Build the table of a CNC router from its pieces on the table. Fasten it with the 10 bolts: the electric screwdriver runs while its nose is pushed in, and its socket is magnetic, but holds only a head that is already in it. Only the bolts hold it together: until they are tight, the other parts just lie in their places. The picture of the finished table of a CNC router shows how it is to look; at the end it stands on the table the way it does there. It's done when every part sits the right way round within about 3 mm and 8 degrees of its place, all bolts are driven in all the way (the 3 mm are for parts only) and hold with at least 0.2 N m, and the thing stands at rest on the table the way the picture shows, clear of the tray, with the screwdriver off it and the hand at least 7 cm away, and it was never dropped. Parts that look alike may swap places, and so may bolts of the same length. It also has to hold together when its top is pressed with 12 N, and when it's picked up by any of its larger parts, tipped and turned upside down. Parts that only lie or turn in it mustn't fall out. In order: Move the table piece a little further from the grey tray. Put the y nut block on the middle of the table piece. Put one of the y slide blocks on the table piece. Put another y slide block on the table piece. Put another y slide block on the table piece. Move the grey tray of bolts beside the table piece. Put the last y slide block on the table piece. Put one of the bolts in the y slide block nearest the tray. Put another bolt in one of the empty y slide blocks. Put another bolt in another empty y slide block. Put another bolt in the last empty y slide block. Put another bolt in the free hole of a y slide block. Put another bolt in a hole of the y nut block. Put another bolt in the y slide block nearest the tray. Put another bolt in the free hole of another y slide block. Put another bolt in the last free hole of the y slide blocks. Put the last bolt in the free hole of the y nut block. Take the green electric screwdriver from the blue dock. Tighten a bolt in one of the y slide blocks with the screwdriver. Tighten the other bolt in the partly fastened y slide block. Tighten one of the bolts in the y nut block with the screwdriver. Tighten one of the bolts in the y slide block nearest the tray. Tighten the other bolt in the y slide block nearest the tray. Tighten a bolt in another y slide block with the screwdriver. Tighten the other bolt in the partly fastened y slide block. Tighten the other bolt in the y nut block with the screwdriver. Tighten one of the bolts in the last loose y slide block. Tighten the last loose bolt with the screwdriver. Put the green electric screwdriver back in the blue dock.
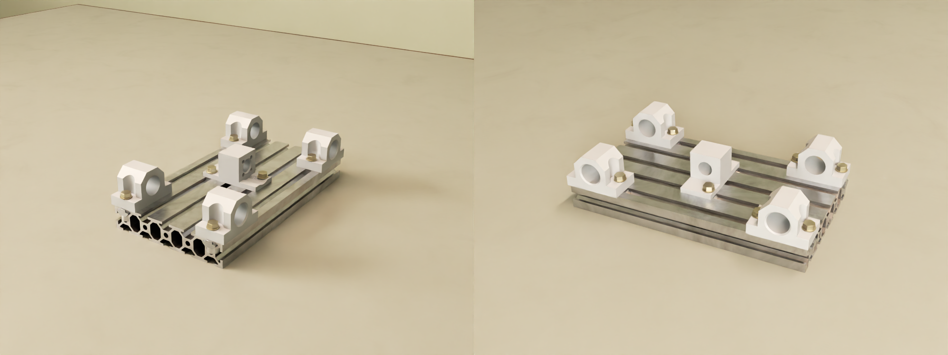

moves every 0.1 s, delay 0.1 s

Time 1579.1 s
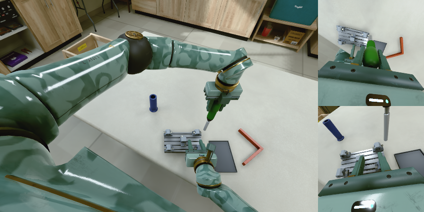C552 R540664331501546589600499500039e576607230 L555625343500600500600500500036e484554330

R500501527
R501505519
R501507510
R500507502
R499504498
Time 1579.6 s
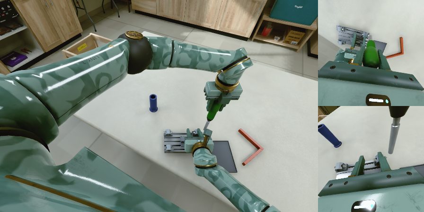C552 R540666342501547589600499500039e571605238 L555626343500600500600500500036e484554330

R499503498
hold
hold
hold
hold
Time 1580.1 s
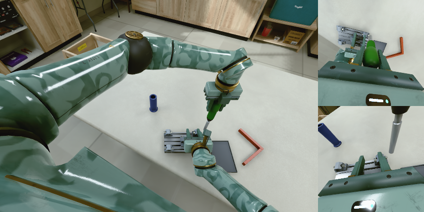C552 R540667342501546589600499500039e570605238 L555626343500600500600500500036e484554330

hold
hold
hold
hold
hold
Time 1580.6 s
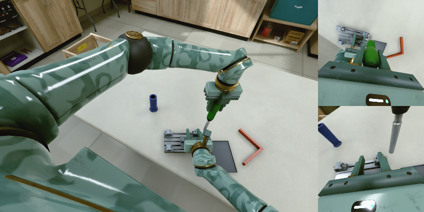C552 R540667342501546589600499500039e570605238 L555626343500600500600500500036e484554330

hold
hold
hold
hold
hold
hold
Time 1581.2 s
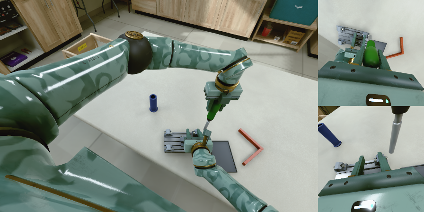C552 R540667342501546589600499500039e570605238 L555625343500600500600500500036e484554330

hold
hold
hold
hold
hold
